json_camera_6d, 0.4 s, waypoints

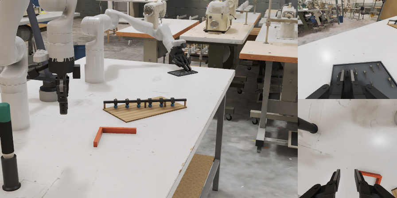R -255 16 1206, -1 95 31, -15 -30 94, 34. L 217 -179 2288, 44 74 -50, -84 16 -51, 11. Camera 1326, 1 -95 -31
{"right": {"position": [-0.255, 0.016, 1.206], "rotation": [-0.989, 0.034, -0.146, -0.150, -0.304, 0.941], "gripper": 0.034}, "left": {"position": [0.217, -0.179, 2.288], "rotation": [0.303, -0.650, -0.697, -0.843, 0.158, -0.514], "gripper": 0.011}}

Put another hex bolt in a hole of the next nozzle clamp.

{"right": {"position": [-0.255, 0.016, 1.206], "rotation": [-0.989, 0.034, -0.146, -0.150, -0.304, 0.941], "gripper": 0.034}, "left": {"position": [0.217, -0.177, 2.288], "rotation": [0.304, -0.649, -0.697, -0.843, 0.158, -0.515], "gripper": 0.005}}
